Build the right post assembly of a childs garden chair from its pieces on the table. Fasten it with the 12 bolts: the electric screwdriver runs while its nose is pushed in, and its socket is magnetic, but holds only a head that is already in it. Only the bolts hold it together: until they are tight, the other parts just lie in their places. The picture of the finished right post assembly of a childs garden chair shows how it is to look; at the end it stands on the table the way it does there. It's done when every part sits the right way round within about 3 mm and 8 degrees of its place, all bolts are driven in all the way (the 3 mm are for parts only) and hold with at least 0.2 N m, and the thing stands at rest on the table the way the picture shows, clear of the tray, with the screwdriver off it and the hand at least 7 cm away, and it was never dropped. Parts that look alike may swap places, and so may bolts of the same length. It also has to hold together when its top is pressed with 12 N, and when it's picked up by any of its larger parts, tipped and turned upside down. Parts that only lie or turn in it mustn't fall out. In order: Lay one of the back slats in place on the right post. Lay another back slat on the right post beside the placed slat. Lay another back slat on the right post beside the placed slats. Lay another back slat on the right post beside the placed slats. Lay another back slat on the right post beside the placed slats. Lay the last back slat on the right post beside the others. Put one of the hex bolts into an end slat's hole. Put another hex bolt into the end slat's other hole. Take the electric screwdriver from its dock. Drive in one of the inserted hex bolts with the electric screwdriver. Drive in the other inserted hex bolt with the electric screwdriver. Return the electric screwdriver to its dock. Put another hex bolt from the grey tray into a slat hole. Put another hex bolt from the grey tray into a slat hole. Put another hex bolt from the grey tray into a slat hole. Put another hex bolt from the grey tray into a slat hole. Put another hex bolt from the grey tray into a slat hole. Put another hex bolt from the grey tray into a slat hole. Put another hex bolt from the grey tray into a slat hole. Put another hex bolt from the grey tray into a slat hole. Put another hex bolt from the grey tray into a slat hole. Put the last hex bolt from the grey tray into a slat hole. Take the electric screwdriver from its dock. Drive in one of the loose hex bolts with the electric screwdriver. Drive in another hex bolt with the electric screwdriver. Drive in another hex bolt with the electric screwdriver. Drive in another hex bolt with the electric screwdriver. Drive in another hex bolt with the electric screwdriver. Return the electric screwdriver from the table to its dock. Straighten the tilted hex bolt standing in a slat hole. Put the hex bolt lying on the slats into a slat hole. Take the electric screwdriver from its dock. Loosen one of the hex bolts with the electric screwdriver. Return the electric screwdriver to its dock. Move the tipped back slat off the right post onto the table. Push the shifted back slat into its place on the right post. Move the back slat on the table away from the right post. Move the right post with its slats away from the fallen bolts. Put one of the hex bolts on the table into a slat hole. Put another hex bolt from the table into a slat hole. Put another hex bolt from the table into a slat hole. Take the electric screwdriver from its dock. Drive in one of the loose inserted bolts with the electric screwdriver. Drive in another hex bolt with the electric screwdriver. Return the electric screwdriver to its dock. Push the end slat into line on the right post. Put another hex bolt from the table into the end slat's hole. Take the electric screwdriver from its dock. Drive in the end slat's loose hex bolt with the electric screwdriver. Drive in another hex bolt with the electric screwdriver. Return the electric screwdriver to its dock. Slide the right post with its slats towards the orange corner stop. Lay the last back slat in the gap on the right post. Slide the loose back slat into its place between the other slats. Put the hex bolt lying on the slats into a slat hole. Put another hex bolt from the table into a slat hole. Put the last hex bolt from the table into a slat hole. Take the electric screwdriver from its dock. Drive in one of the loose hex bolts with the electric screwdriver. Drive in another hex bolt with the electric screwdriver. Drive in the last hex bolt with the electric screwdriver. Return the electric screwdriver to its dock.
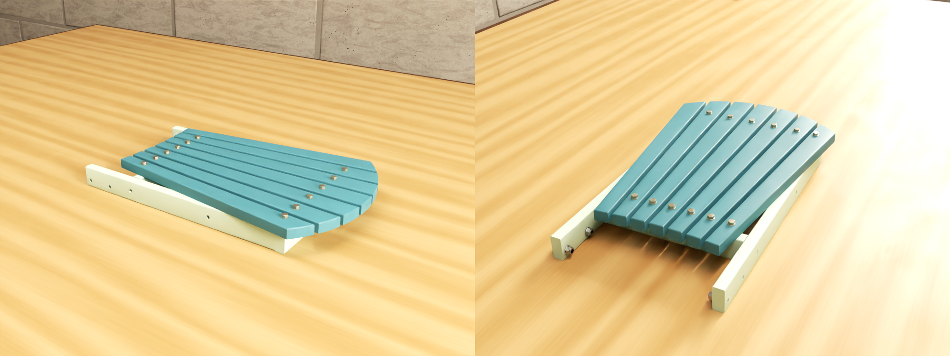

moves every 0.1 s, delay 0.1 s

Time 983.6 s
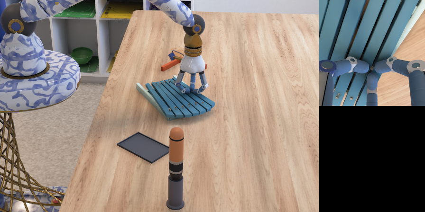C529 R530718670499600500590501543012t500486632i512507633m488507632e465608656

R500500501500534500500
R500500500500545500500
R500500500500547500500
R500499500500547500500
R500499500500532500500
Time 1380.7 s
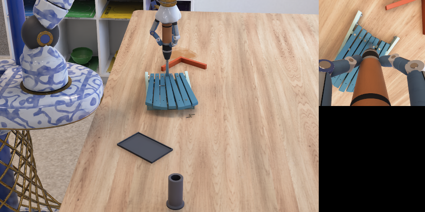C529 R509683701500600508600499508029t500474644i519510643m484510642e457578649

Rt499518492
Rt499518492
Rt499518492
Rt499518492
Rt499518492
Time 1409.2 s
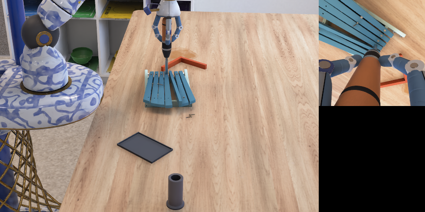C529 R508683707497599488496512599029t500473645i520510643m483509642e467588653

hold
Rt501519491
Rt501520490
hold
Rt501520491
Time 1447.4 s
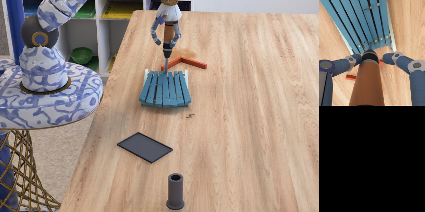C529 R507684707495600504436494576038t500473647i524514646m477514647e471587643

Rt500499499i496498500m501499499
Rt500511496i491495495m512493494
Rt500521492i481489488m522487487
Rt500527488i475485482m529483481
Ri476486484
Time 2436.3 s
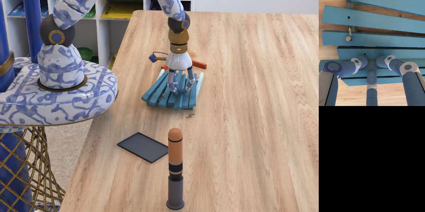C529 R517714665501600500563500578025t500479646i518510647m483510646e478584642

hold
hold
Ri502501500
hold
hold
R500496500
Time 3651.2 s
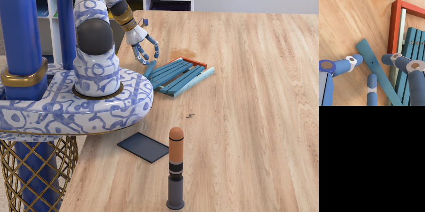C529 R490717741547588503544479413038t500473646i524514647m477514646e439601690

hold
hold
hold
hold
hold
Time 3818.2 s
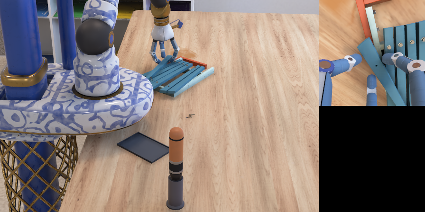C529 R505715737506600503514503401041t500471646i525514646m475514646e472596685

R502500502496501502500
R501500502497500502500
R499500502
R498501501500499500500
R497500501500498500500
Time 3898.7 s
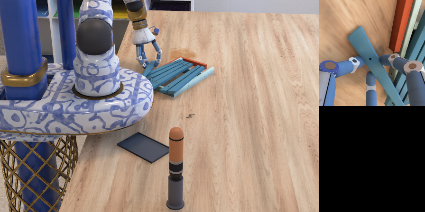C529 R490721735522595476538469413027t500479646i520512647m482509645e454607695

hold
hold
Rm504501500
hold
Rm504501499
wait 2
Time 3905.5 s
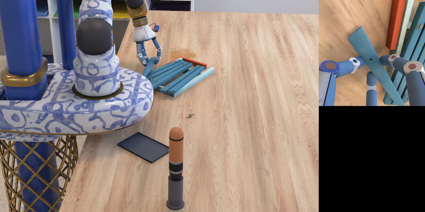C529 R491718735521595479537472411027t500480646i520512647m482510646e455604693

R509496499504505504500
R510495498505506504500
R511495498505506504500
R510495498505506504500
R510495497504505504500
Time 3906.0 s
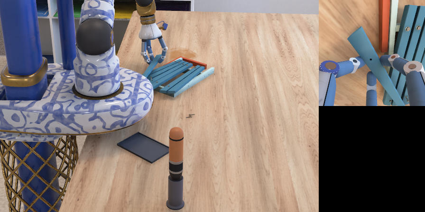C529 R496716735512598485529482406027t500480646i520512647m482510646e463600690

R509495497504505504500
R509496496505505504500
R508496497505505503500
R508495497504504503500m505501499
R507496497503504503500
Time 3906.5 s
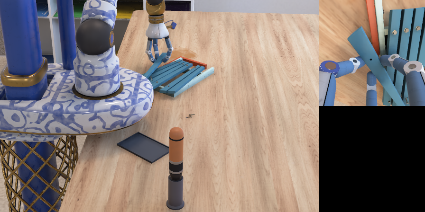C529 R500714734505600492522491403027t500480646i520512647m482510646e468597687

R507498497503504502500
R504499497
R503501498501502500500
R503501498
R502501498
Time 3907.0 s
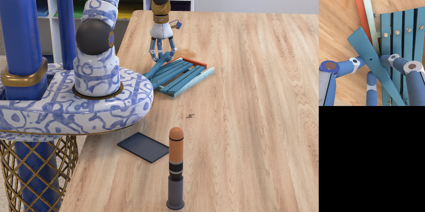C529 R503713733502600496516495401027t500480646i520512647m482510646e471596685

R501500499
hold
Rt500501500
hold
hold
hold
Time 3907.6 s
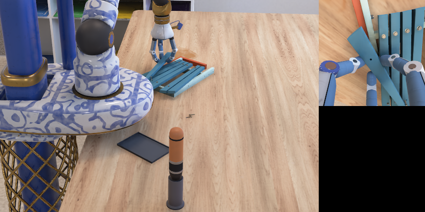C529 R503713732502600496516495401027t500480646i520512647m482510646e471596685

hold
hold
hold
hold
hold
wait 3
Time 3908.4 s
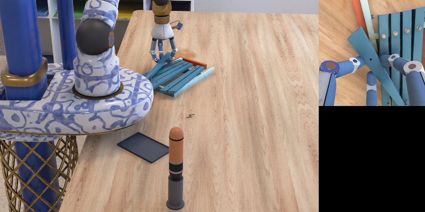C529 R503713732502600496516495401027t500480646i520512647m482510646e471596685

hold
hold
hold
hold
hold
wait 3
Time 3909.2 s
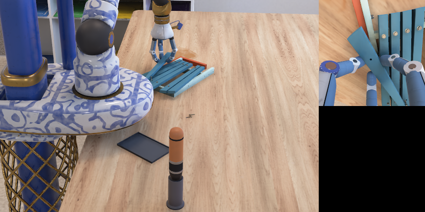C529 R503713732502600496516495401027t500480646i520512647m482510646e471596685

hold
hold
hold
hold
hold
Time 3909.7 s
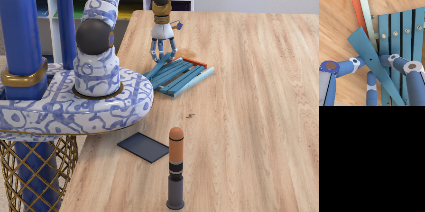C529 R503713732502600496516495401027t500480646i520512647m482510646e471596685

hold
hold
hold
hold
hold
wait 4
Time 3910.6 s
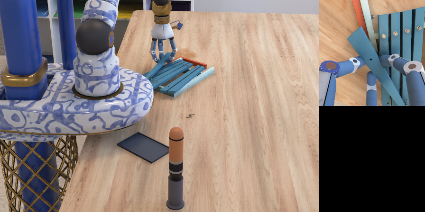C529 R503713732502600496516495401027t500480646i520512647m482510646e471596685

hold
hold
hold
hold
hold
hold
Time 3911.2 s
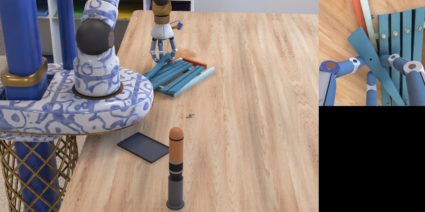C529 R503713732502600496516495401027t500480646i520512647m482510646e471596685

hold
hold
hold
hold
hold
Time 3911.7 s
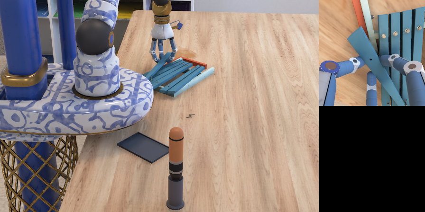C529 R503713732502600496516495401027t500480646i520512647m482510646e471596685

hold
hold
hold
hold
hold
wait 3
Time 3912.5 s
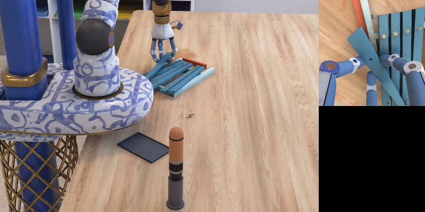C529 R503713732502600496516495401027t500480646i520512647m482510646e471596685

hold
hold
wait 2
Ri492495497
R500500500
R499501500
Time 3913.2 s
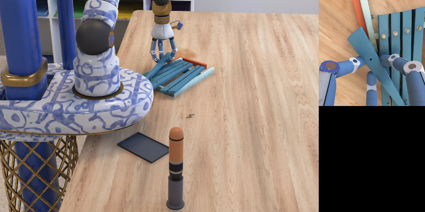C529 R503713732502600496516495401027t500480646i520512647m482510646e471596685

R499502500
R499502500
R499502500500499500500
hold
R500501500
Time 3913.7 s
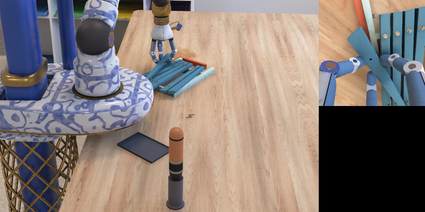C529 R503714733502600496517495402027t500479646i520512647m483509646e471596685

R500501500
R500501500
R500501500
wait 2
R500500500
hold
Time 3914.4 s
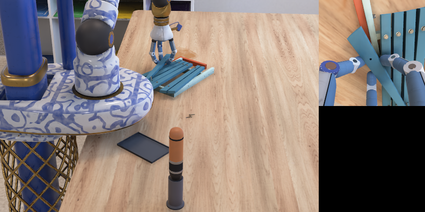C529 R503715733502600496517495402027t500479646i520512647m483509646e471597685

hold
hold
hold
hold
hold
hold
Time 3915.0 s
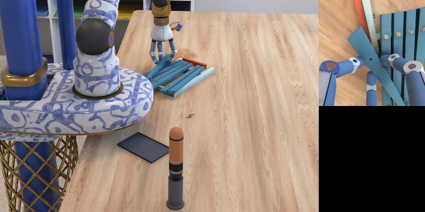C529 R503715733502600495517495402027t500479646i520512647m483509646e471597685

hold
hold
hold
hold
hold
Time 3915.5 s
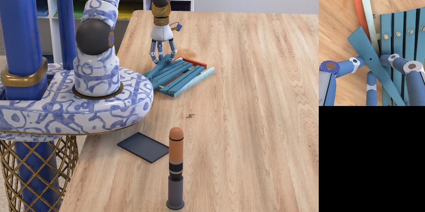C529 R503715733502600496517495402027t500479646i520512647m483509646e471597685

hold
hold
hold
hold
hold
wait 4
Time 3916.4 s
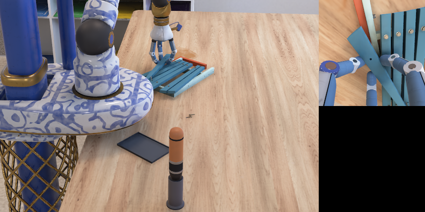C529 R503715733502600496517495402027t500479646i520512647m483509646e471597685

hold
hold
R500499500t500501500i493496497
Ri497498499m502500500
Rt500499500i500501500m499500500
Ri501501500m499501500
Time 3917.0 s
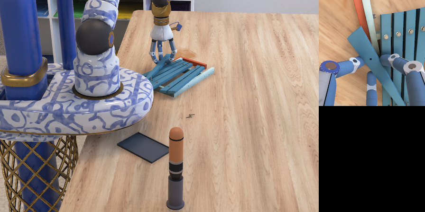C529 R503715733502600496517495402027t500479646i521512647m482509646e471597685

Rt500498500m499501500
Rm499501500
hold
Rt500495500i504502500m494504500
Rt500494500
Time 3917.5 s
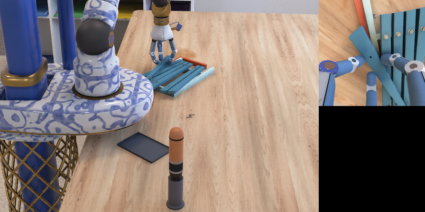C529 R503715733502600496517495402031t500477646i522513647m481510647e471596685

hold
Ri501500499m498502500
hold
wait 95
R500499500
R500495500
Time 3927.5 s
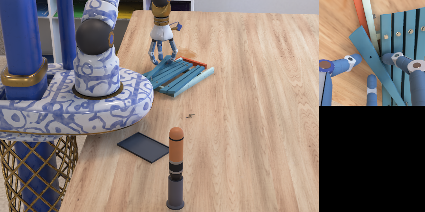C529 R503715733502600495517495402041t500471646i525514646m475514647e471596685

R500489499t500497500i502501500m497502500
R499485499t500491500i507504500m492504500
R500483498t500497500i502501500m498501500
R502487494500501501500t500495500i505503500m495503500
R503491488500503501500m498502500
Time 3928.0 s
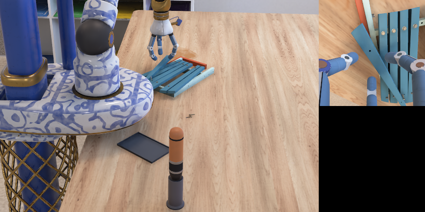C529 R503708732501600496517496402052t500466646i529517646m471517647e471592682

R504496484500504501500t500492500i507504500m493504500
R503498483500504500500t500498500i502501500m498501500
R504499483500504500500t500494500i505503500m494503500
R504499483500504501500t500498500i502501500m498501500
R504499482500505501500t500493500i507504500m493504500
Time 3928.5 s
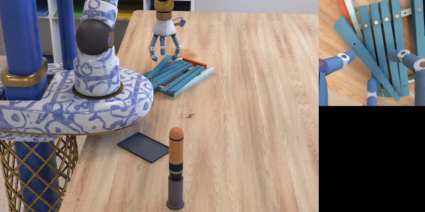C529 R505707724500600496510496401066t500459646i535520646m465520647e471589679

R504499482500505501500t500489500i510506500m490506500
R504499483500504501500t500484500i514508500m486508500
R504500482500504501500t500483500i516509500m485509500
R504499483500504501500t500485500i516509500m484509500
R503499483500504500500t500483500i516509500m484509500
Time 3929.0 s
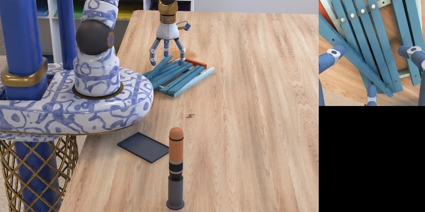C529 R508707715498600497502497400104t500439647i552530647m448530647e473586674

R503501485500504500500t500481500i516509500m484509500
R503503487499503501500t500487500m489507499
R502502493
R501501497t500498500i502501500
R500503499
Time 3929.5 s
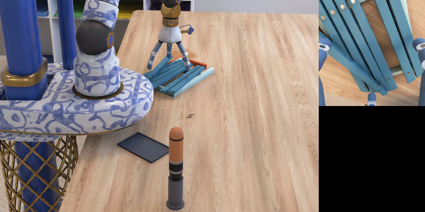C529 R509707709497600496498496400142t500419647i571541647m430541647e475584672

R500505500m499500500
R500507500
R500506500
R500504500
hold
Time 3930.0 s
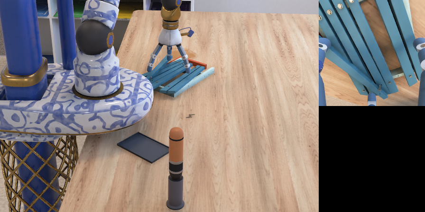C529 R509710709497600496498496400142t500418647i571541647m429541646e476585673

hold
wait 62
R500501500
R500502499500500499500
R500504499
R499504500500500499500
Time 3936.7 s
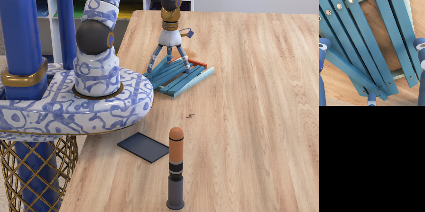C529 R509711709498600496498496400142t500418647i571541647m429541646e476586674

R500504500
R500503500
R500502499
R500502500
R500502500501500499500
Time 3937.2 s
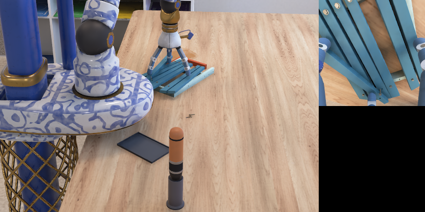C529 R509713709498600496498496400142t500418647i571541647m429541646e476587675

hold
R499501500501499499500
R499502500500499499500
hold
R500501500500500499500
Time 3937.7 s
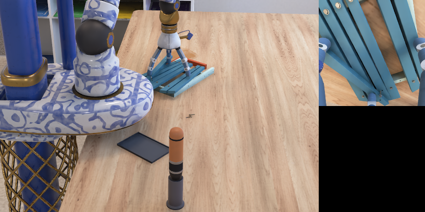C529 R509713709500600497498497400142t500418647i571541647m428541646e476587675

hold
R499501500m501499501
hold
Rm502499501
hold
hold
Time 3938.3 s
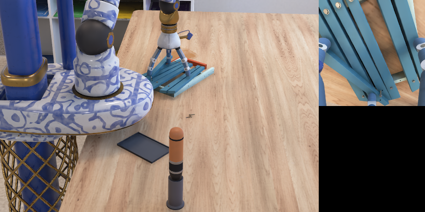C529 R509713709500600497498497400142t500418647i571541647m429541647e475587675

hold
hold
hold
hold
hold
Rm502498501
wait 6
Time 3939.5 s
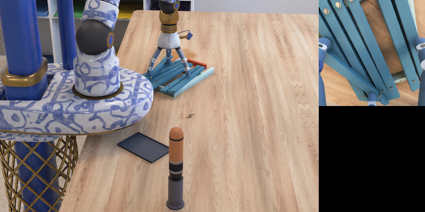C529 R509713709500600497498497400142t500418647i571541647m429541646e475587675

hold
hold
hold
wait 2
Rm502498501
hold
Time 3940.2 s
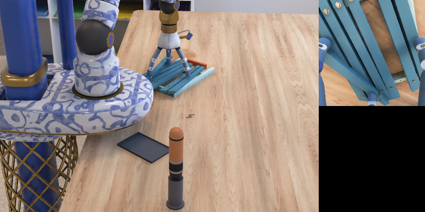C529 R509713709500600497498497400142t500418647i571541647m429541646e475587675

hold
hold
hold
hold
hold
